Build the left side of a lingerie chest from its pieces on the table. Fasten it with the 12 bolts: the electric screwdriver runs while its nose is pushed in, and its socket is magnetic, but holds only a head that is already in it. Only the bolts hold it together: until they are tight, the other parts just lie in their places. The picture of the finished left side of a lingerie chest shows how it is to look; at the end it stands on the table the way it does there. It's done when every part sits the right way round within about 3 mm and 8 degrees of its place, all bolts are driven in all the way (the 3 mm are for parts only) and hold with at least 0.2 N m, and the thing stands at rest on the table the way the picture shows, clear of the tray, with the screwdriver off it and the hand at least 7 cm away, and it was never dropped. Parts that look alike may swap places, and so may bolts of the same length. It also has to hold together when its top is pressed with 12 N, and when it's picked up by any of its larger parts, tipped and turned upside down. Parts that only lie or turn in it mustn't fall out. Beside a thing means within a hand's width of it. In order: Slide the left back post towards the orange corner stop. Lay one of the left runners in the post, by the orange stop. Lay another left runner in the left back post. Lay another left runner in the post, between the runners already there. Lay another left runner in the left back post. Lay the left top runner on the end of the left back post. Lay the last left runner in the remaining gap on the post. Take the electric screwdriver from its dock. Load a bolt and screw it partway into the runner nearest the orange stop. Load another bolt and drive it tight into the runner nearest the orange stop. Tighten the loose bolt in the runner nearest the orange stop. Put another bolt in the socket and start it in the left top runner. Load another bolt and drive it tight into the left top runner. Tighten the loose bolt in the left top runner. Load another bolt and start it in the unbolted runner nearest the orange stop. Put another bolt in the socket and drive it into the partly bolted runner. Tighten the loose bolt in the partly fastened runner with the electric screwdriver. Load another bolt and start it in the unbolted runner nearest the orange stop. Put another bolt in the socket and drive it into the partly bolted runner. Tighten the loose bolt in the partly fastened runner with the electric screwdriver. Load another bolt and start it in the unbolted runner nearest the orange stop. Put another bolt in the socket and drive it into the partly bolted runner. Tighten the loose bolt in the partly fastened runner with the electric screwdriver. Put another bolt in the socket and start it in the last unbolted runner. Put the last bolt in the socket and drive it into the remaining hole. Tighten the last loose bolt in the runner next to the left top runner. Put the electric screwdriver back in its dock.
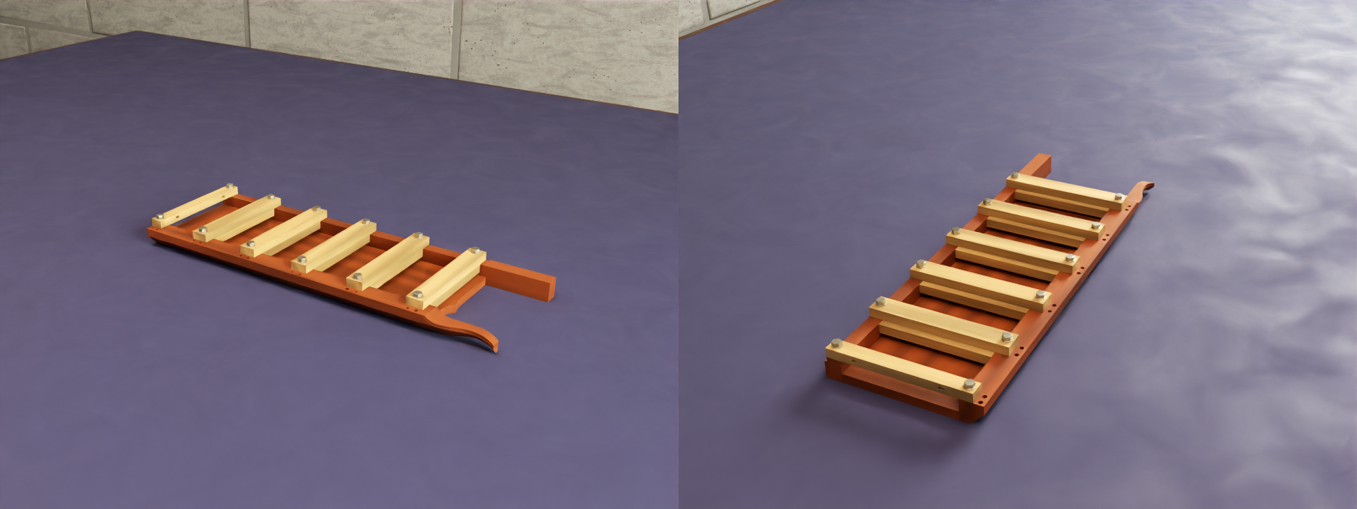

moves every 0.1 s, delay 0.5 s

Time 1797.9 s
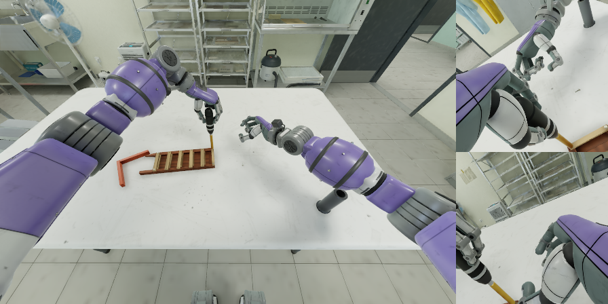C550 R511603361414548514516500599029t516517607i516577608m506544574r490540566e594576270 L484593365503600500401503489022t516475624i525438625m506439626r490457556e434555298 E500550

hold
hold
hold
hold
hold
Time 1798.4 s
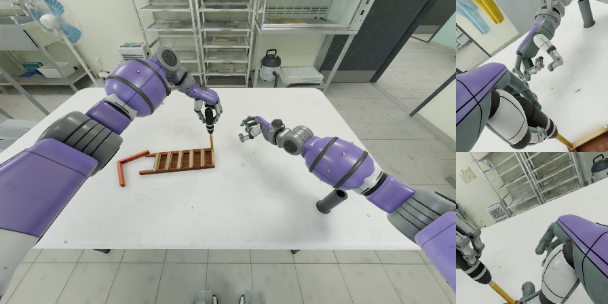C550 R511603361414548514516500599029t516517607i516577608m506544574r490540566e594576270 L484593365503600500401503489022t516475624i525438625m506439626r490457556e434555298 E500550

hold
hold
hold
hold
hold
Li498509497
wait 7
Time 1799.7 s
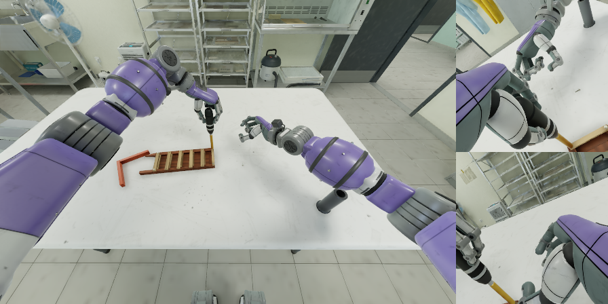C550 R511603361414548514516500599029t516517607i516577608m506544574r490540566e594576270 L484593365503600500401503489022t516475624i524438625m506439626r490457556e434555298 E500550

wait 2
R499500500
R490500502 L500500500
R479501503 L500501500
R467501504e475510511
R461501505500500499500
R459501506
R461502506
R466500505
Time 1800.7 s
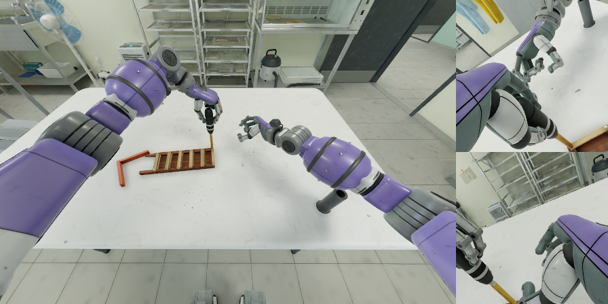C550 R509603361414548514516500599029t516517607i516577608m506544574r490540566e593577270 L484593365503600500401503489022t516475624i524438625m506439626r490457556e434555298 E500550

R473500504
R485500502500500500500
R494500500
hold
R500500500
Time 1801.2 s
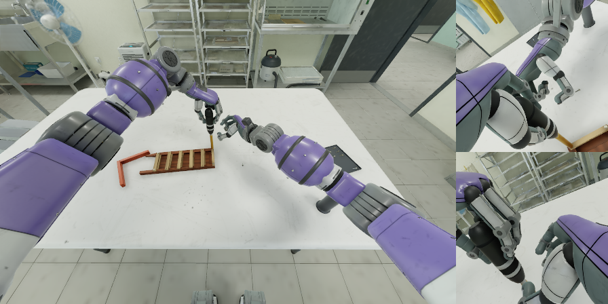C550 R489602365414549513515500599029t516517607i516577608m506544574r490540566e578581277 L483591366503600500401503489022t516475624i524438625m506439626r490457556e434553299 E500550

hold
R499500501t501504500i501496500
R494500502t501505499i501496499
R491500503t501510497i501491497m500500497r500500497
R493500502t501516495i502486494
Rt502520494i503482493m500500497r500500497
Rm501500497r500500497 L500501499
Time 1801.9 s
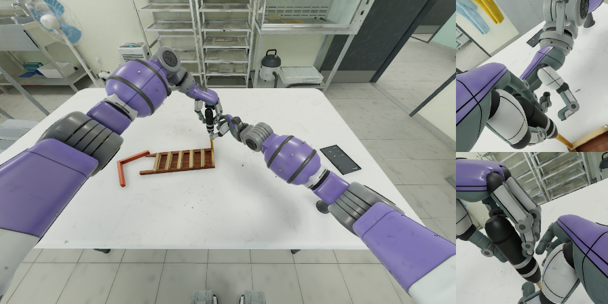C550 R483602366414549513515500599029t516517607i516577608m506544574r490540566e571582279 L483591366503600500401503489022t516475624i524438625m506439626r490457556e434553299 E500550

R500500501t502518494i503485495m501500497r500500497
Rt502519492i503485494m500500497 Lm499512495
Rt501520490i503483493m500500497r500500497 L500501500
Rm500500497 Li498508498
Rm500500497r500501497
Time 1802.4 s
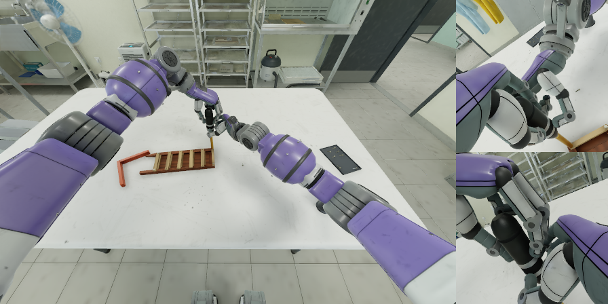C550 R481602367414549513515500599014t517526606i518567605m506544571r490540562e569583280 L483591366503600500401503489022t515475624i524438625m506439626r490457556e434553299 E500550

Rm500500497 Lt503477493m500511495
hold
Rm500501498r500501499
hold
Rr500501499
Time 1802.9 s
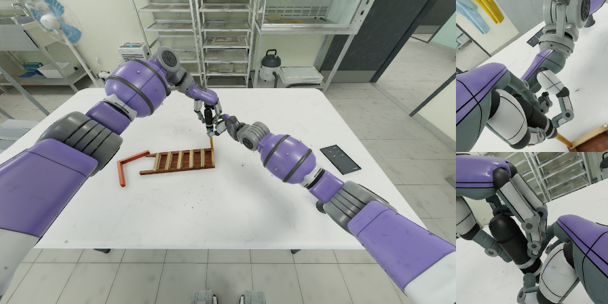C550 R481602367414549513515500599014t518527606i519567607m507544566r490540558e569583280 L483591366503600500401503489022t515476624i524438625m505439626r490457556e433553299 E500550

Rr499501499
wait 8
Rt501520491
hold
hold
R499500501500500500500i502483491
hold
hold
hold
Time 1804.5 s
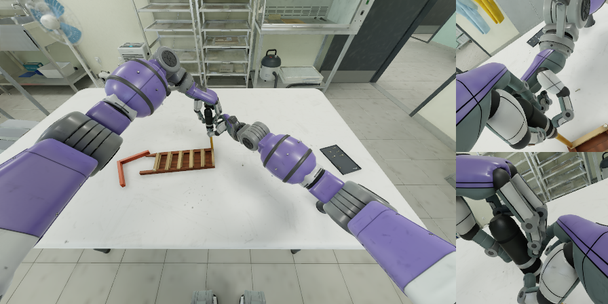C550 R481602367414549513515500599014t518527606i519567607m506545563r489543555e569583280 L483591366503600500401503489022t515476624i524438625m506439625r490457556e433553299 E500550

hold
hold
Li499509497
hold
hold
hold
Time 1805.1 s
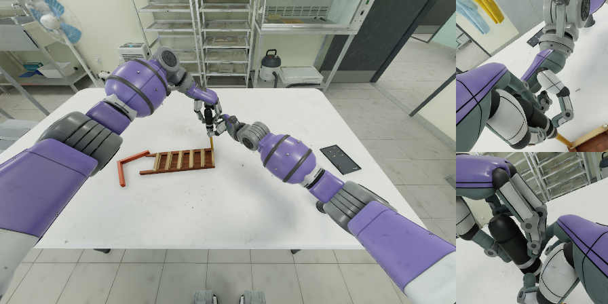C550 R481602367414549513515501599014t518527606i520567607m506545563r489543555e569583280 L483591366503600500401503489022t515476624i524438625m506439625r490457556e433553299 E500550

hold
hold
R499501501 L501502499
R499504501 L501504499
R499506501 L501506499t502477493
R500507501 L501506499
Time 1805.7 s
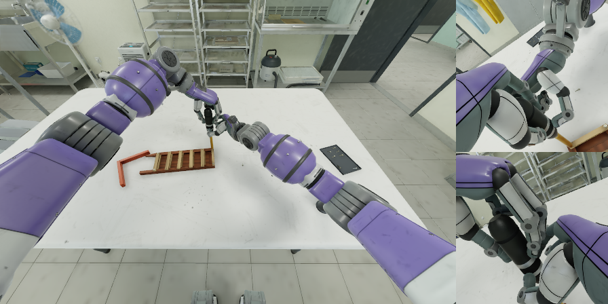C550 R481602367414549513515501599014t518527606i520567607m506545563r489543555e569583280 L483591366503600500401503489022t515476624i524438625m506439625r490457556e433553299 E500550

R500507501 L501505499
L501505499
L501505500
hold
L501505500
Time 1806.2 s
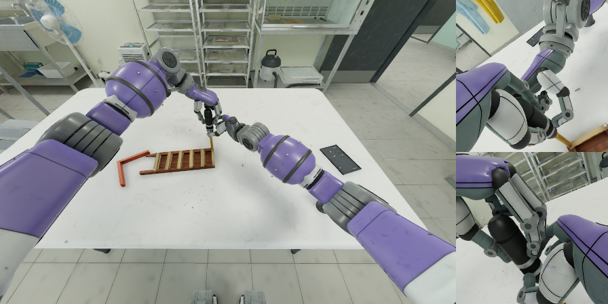C550 R481603367414549513515500599014t519527606i520567607m506545563r489543555e569583280 L483592366503600500401503488022t515476624i524438625m506439625r490457556e433553298 E500550

R499506501
hold
R499505502 L501505500
R500505502
R500506501 L500506500m500510496
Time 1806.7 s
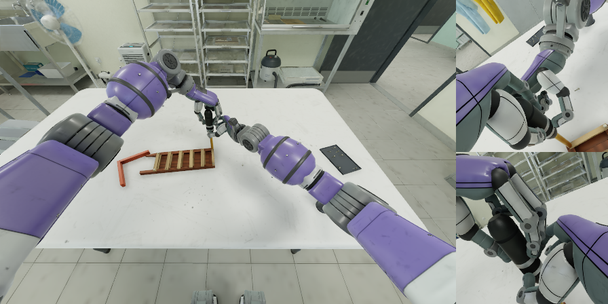C550 R481603367414549513515500599014t519527606i520567607m506545563r489543555e569583280 L483592366503600500401503489022t515476624i524438625m506439625r490457556e434553299 E500550

L500506500
hold
L500506500
R500506501
hold
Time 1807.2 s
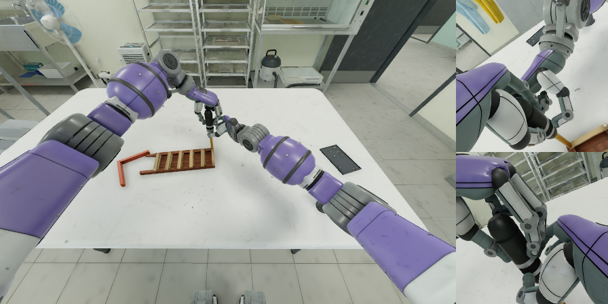C550 R481604367414549513515500599014t519527606i520567607m506545563r489543555e569583280 L483592367503600500401503489022t515476624i524439625m506439625r490457556e434553299 E500550

R500506501 L500506499
hold
hold
hold
hold
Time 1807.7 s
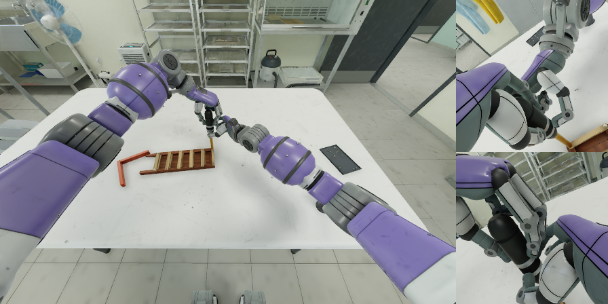C550 R481604367414549513515500599014t519527606i520567607m506545563r489543555e569583280 L483593366503600500401503489021t515476624i524439625m506439625r490457556e434554299 E500550

hold
hold
L500505500
hold
L500503500
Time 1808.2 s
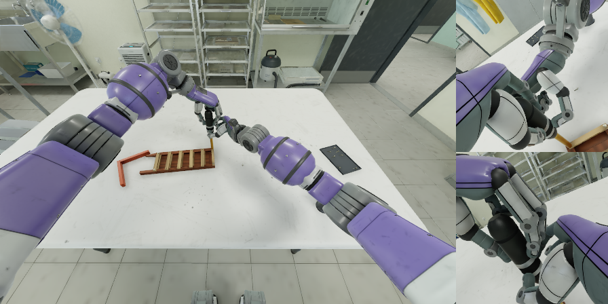C550 R481604367414549513515500599014t519527607i520567607m506545563r489543555e569583280 L483593366503600500401503489022t515476624i524439625m506439625r490457556e434554299 E500550

R500503502 L500501500
R500501502t501520491 L500499500i498509497
R501500502i500483490 L501498499t498477494
L500498499
Lt501478494
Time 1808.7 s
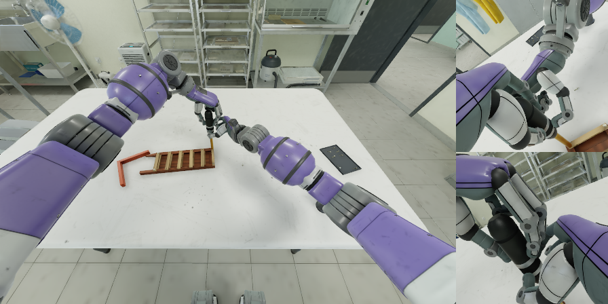C550 R481604367414549513515500599014t519527607i520567607m506545563r489543555e569583280 L483593366503600500401503489022t515476624i524438625m506439625r490457556e434554299 E500550

Ri503485493 Lm500512495
hold
Rt502521489
Lt503478494
hold
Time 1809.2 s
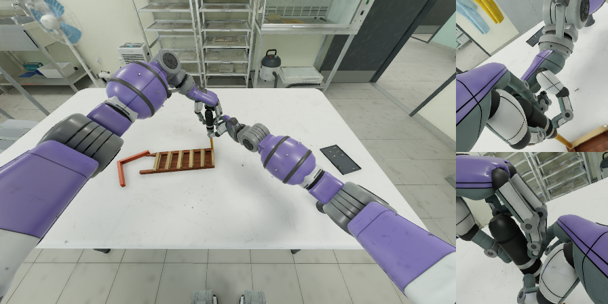C550 R481603367414549513515500599014t518526607i518566606m506545563r489543555e569583280 L483592366503600500401503489022t514475624i524438625m506438626r490457556e433553298 E500550

hold
Rt501521489
hold
Lt504478494
hold
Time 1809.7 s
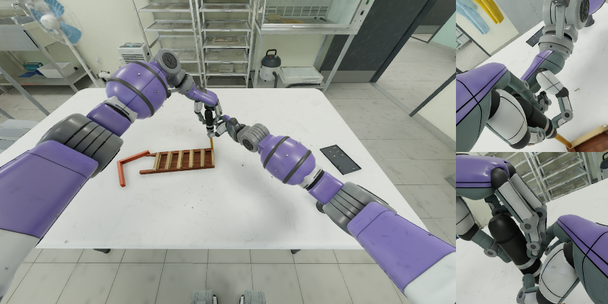C550 R481603367414549513515500599014t519526607i518566606m506545563r489543555e569583280 L483592366503600500401503489022t514475624i524438625m506438626r490457556e433553298 E500550

hold
hold
R501503501
hold
hold
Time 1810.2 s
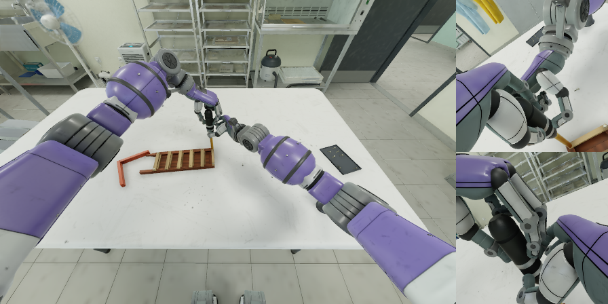C550 R481603367414549513515499599014t519526607i518566606m506545563r489543555e569583279 L483592366503600500401503489022t515475624i524438625m506438626r490457556e433553298 E500550

hold
hold
hold
hold
hold
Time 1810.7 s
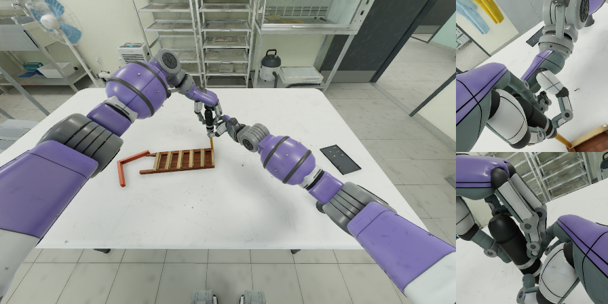C550 R481603367414549513515500599014t519526607i518566606m506545563r489543555e569583280 L483592366503600500401503489022t515475624i524438625m506438626r490457556e433553298 E500550

hold
hold
Rt500521489
hold
hold
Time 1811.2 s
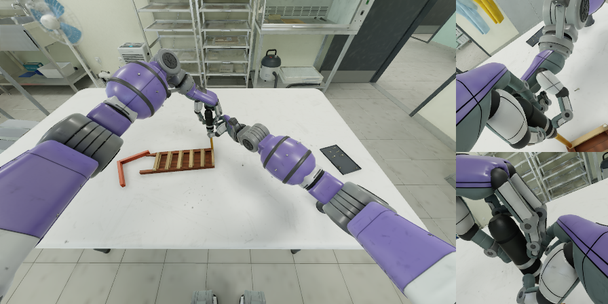C550 R481603367414549513515500599014t519526607i518566606m506545563r489543555e569583280 L483592366503600500401503489022t515475624i524438625m506438626r490457556e433553298 E500550

hold
hold
Lm500512494
hold
hold
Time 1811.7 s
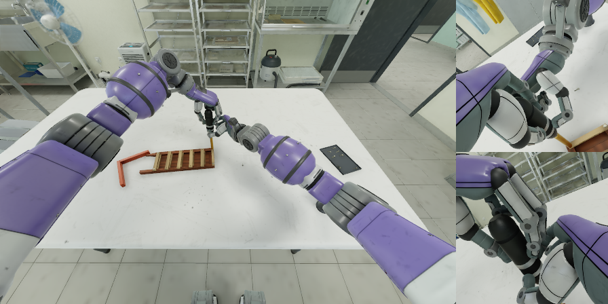C550 R481603367414549513515500599014t519526607i518566606m506545563r489543555e569583280 L483592366503600500401503489022t515475625i524438625m506438626r490457556e433553298 E500550

hold
Ri502485494
hold
Rt500521488
hold
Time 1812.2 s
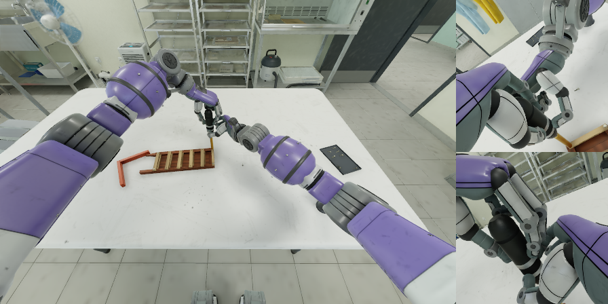C550 R481603367414549513515500599014t518526607i518566606m506545563r489543555e569583280 L483592366503600500401503489022t515475625i524438625m507438626r490457556e433553298 E500550

hold
hold
Lt504478494
hold
hold
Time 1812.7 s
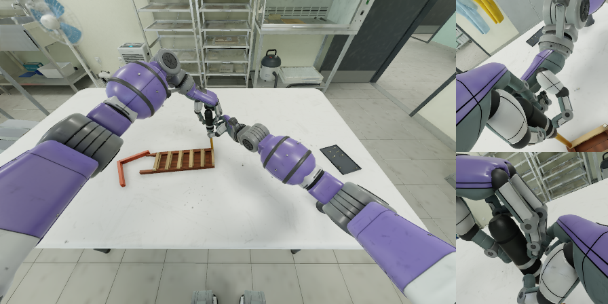C550 R481603367414549513515500599014t518526607i518566606m506545563r489543555e569583280 L483592366503600500401503489022t515475625i524438625m507438626r490457556e433553298 E500550

hold
L501500499
hold
Lm499512495
hold
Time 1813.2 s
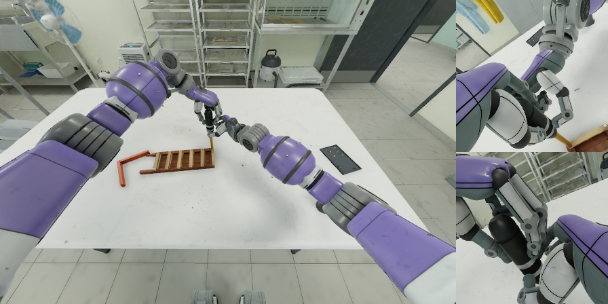C550 R481603367414549513515500599014t518526607i518566606m506545563r489543555e569583280 L483592366503600500401503489022t516475625i524438625m507438625r490457556e433553298 E500550

hold
hold
hold
hold
hold
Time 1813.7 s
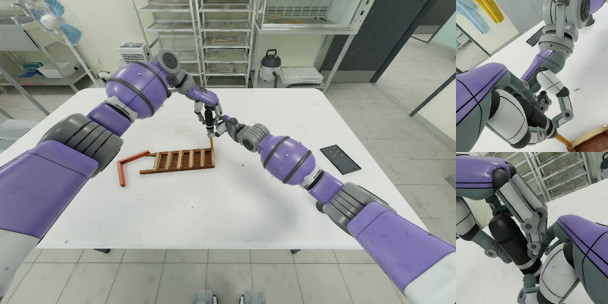C550 R481603367414549513515500599014t518526607i518566606m506545563r489543555e569583280 L483592366503600500401503489022t516475625i524438625m506438625r490457556e433553298 E500550

hold
hold
hold
hold
hold
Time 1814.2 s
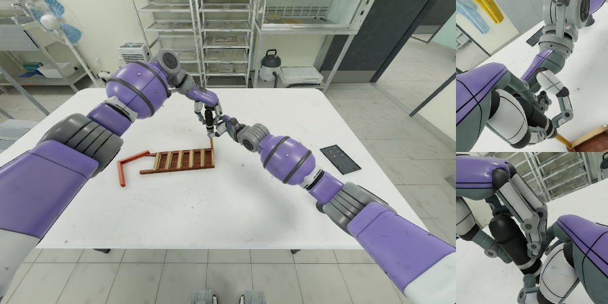C550 R481603367414549513515500599014t518527607i518566606m506545563r489543555e569583280 L483592366503600500401503489022t516475625i524438625m506438626r490457556e433553298 E500550

hold
hold
hold
hold
Rt500521488
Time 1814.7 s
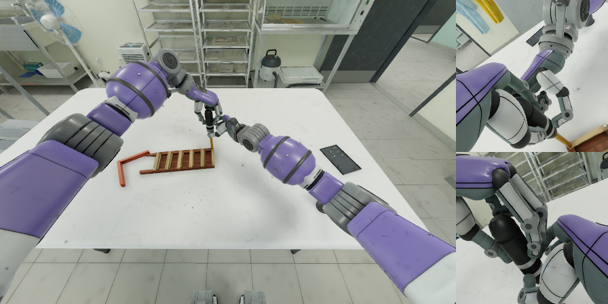C550 R481603367414549513515500599014t518527607i518566606m506545563r489543555e569583280 L483592366503600500401503489022t516475625i524438625m506438626r490457556e433553298 E500550

hold
hold
hold
hold
hold
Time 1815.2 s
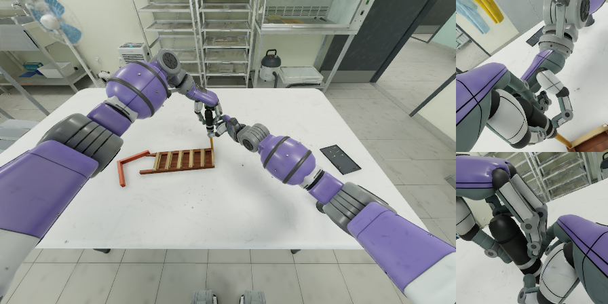C550 R481603367414549513515500599014t518527607i518566606m506545563r489543555e569583280 L483592366503600500401503489022t516475625i524438625m506438626r490457556e433553298 E500550

Lt503478494
hold
hold
hold
hold
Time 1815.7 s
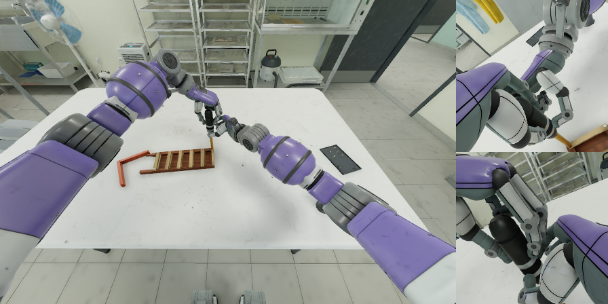C550 R481603367414549513515500599014t518527607i518566606m506545563r489543555e569583280 L483592366503600500401503489022t516475625i524438625m506438626r490457556e433553298 E500550

hold
hold
hold
hold
Rt500516491i502488495
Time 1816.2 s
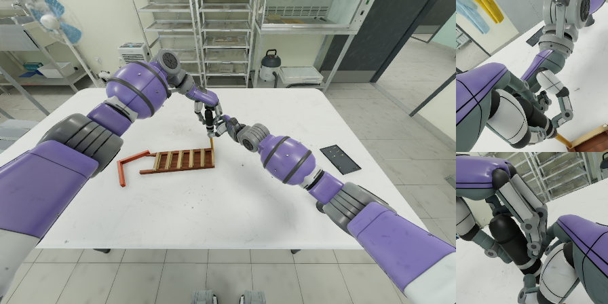C550 R481603367414549513515500599014t518527607i518566606m506545563r489543555e569583280 L483592366503600500401503489022t515475625i524438625m506438626r490457556e433553298 E500550

Rt500506498i501496499
Rt500499500i500501500 Lt503478493
Rt500498500
Rt499498500i499503500
Rt498498500i499503500
